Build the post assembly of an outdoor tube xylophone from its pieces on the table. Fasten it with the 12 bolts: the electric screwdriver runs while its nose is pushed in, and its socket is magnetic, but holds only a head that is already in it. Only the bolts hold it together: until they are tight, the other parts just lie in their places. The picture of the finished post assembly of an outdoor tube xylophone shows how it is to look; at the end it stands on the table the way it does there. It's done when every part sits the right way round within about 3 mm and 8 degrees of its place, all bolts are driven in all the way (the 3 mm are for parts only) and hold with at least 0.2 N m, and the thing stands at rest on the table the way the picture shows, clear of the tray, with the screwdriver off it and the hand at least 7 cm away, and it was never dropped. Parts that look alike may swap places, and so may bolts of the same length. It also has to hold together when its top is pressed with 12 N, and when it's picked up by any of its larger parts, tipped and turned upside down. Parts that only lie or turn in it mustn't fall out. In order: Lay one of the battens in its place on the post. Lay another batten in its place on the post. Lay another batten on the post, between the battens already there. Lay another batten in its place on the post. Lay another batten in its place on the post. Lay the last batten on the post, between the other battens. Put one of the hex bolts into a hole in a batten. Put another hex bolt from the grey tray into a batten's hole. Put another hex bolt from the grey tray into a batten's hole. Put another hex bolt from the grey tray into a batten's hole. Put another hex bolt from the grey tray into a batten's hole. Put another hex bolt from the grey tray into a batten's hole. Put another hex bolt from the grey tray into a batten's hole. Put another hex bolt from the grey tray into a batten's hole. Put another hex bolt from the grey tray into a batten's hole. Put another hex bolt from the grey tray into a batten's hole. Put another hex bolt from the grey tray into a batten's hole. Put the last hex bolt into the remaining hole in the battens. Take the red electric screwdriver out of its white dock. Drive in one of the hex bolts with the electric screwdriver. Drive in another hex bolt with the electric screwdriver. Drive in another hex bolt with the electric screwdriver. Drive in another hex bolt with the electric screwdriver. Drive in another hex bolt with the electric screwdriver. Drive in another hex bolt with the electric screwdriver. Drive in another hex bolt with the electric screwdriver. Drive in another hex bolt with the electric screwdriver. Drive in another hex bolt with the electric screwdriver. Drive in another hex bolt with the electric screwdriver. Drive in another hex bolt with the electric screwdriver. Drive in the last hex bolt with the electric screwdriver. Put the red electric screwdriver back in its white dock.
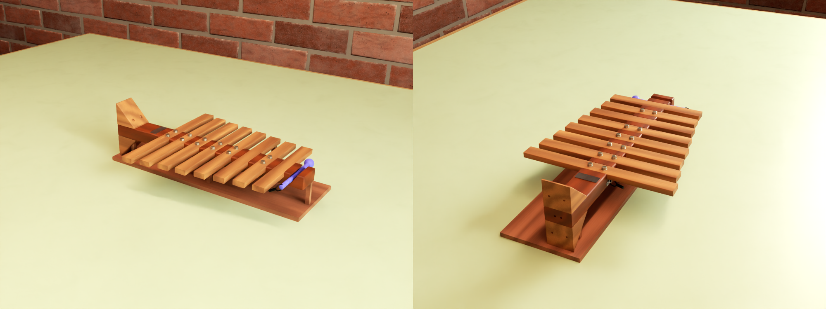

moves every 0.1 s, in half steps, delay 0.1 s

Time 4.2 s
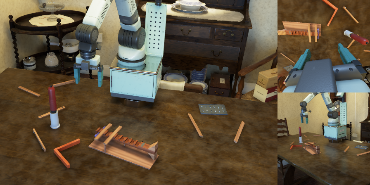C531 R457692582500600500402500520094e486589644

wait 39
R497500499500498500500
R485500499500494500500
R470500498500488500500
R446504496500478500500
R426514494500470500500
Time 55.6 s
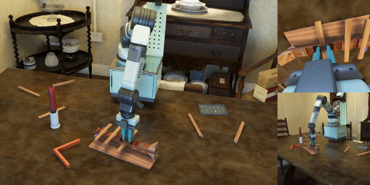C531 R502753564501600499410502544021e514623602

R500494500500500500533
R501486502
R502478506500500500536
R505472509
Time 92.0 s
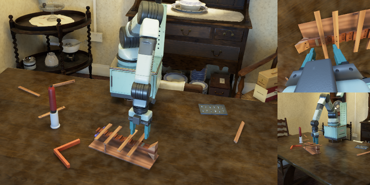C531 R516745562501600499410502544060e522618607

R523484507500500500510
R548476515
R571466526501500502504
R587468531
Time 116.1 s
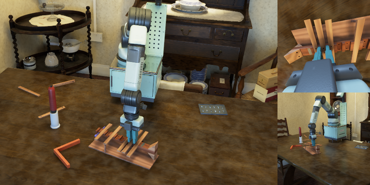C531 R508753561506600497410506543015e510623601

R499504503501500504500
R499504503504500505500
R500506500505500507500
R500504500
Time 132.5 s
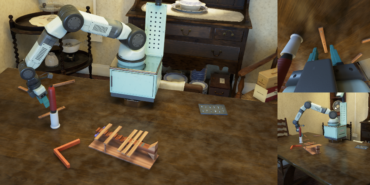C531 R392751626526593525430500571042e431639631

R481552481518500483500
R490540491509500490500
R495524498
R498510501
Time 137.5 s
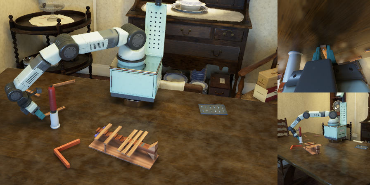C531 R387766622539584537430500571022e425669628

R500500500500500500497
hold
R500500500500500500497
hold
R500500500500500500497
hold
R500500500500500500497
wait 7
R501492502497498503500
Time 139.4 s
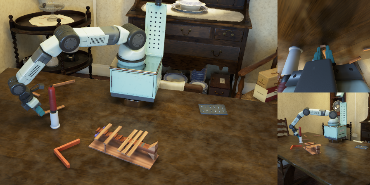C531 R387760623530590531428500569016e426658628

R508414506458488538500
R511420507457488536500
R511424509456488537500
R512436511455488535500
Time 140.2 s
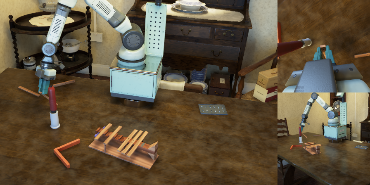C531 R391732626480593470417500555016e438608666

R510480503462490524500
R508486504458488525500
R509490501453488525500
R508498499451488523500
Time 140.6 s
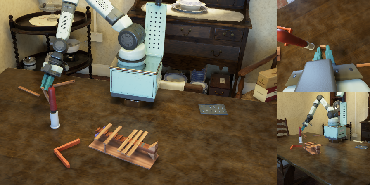C531 R394728627468577445413499549016e434616701

R507506502447488525500
R506512498451490523500
R504520499454490520500
R504524499459490516500
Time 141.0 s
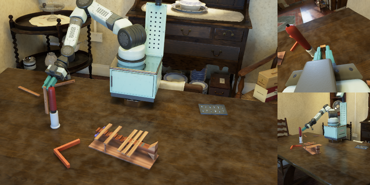C531 R395728626463547420409500542016e435652737

R506528504463490515500
R508530510472492512500
R509532520485496505500
R513532531501498497500
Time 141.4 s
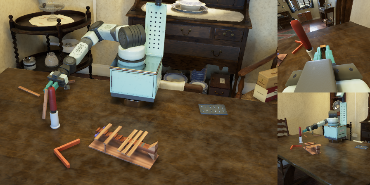C531 R396734628464523409407499536016e451695751

R517532543520498491500
R520536546535498486500
R521538543547500482500
R521536541552500480500
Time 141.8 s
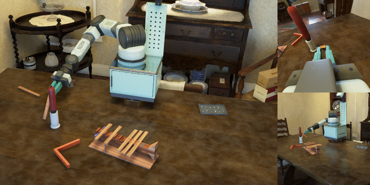C531 R399740637467539414407500536016e453687754

R518536540555500477500
R516536539557500476500
R512536536560500477500
R509536533562500476500
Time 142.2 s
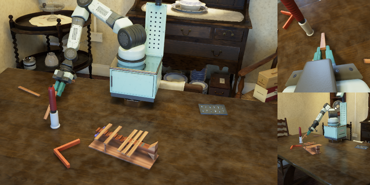C531 R404748645476573436406500535016e437648738

R506534530559500480500
R505534528557500480500
R504534524557500480500
R503534520555502481500
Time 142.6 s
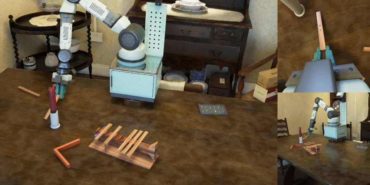C531 R406756652489595470406501535017e426625699

R501532515545502484500
R501530508533500491500
R499528504520500495500
R501524502
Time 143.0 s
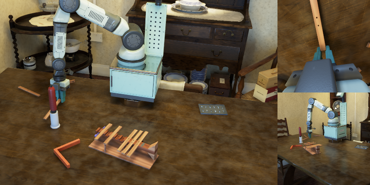C531 R406763654499600497406500535016e425624665

R501518502
R501510502
R498504501502500499500
hold
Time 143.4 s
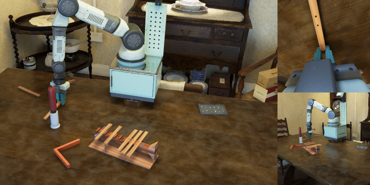C531 R407766655499600499406500535016e424628661

hold
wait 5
R500502500
R500504500
R500506500
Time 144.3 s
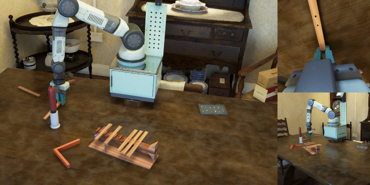C531 R406766655500600500406500535016e424628660

R500506500
R500506500
R500504500
R500504500
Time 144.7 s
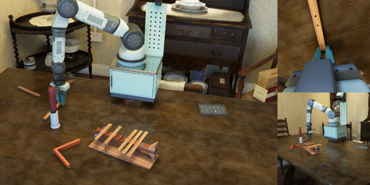C531 R406768655500600500406500535016e423629660

R500500500
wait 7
R500500500500500500505
hold
hold
hold
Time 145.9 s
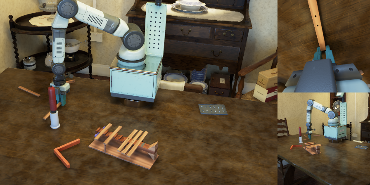C531 R406768655500600500406500535021e423629660

R500500500500500500508
R500498500
R500494500500500500507
R498488494
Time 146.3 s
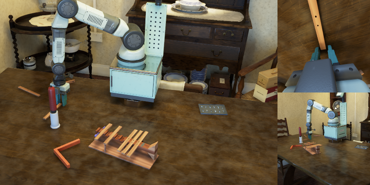C531 R406768655500600500406500535029e423629660

R496482482500500500505
R488480464
R479482446500500500503
R474486437
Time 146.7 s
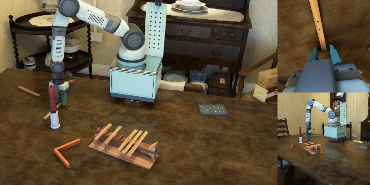C531 R405764651500600500406500535041e425627657

R474490431
R477492440
R482494455
R489496474
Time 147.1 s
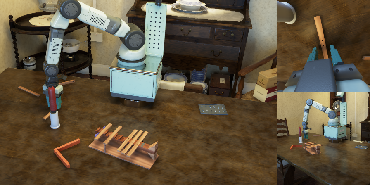C531 R400762638500600500406500535044e428627649

hold
hold
hold
hold
hold
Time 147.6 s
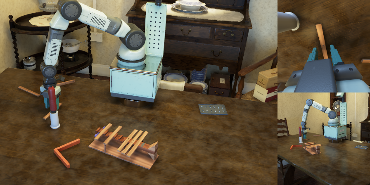C531 R399761634500600500406500535044e428628647

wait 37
R500500500500500500480
R500504500
R500512500
R500518500
R502520499500498500500
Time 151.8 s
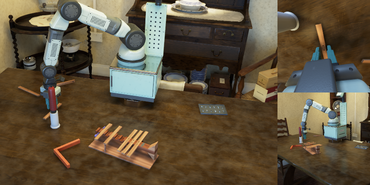C531 R399763634500600500406500535024e428628647

R502516499
R502510499
R500506500
hold
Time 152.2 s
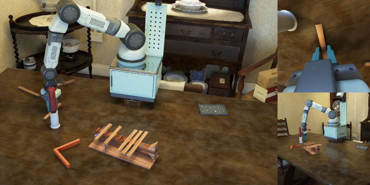C531 R399766634500600500406500534024e426631646

hold
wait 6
R500498500
hold
hold
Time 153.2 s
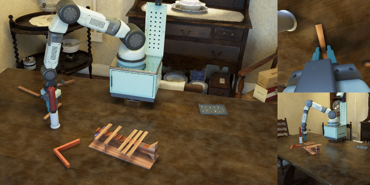C531 R399766634500600500406500534024e426631646

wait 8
R500500500500500500476
hold
hold
hold
hold
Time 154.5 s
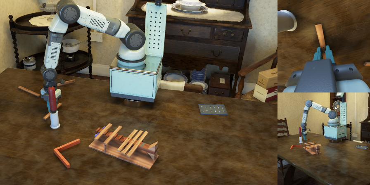C531 R399766634500600500406500534016e426631646

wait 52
R500492500
R500484500
R507470502
R518462502
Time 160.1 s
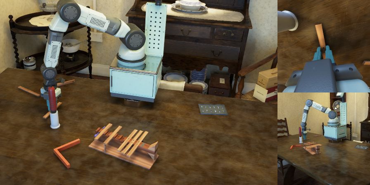C531 R399764635500600500406500534016e427630647

R539460503500502500500
R563464504
R582470497500502500500
R595472488500504500500
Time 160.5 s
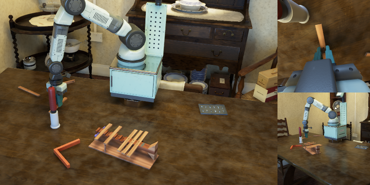C531 R409756635499600499406500535016e433621647

R599476474
R594478461500502500500
R592480449499502498500
R587482446499504498500
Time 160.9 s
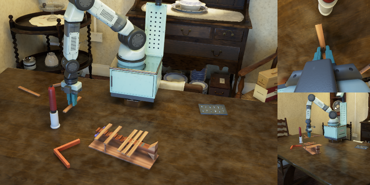C531 R429751629499600499407499537016e443613640

R587482438
R580484432500502500500
R580486426500502500500
R576488427500504500500
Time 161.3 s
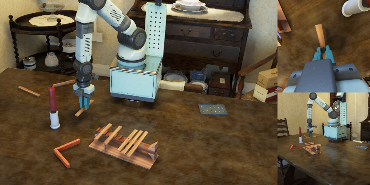C531 R447747616499600499408499539016e457609629

R574490426
R572492422499502498500
R572494420499502498500
R569496423499502498500
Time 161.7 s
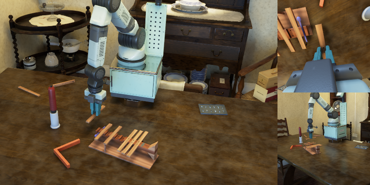C531 R463745600500600499409500541016e474608619

R570498421499504496500
R568498421
R569500419496502495500
R568502421495502493500
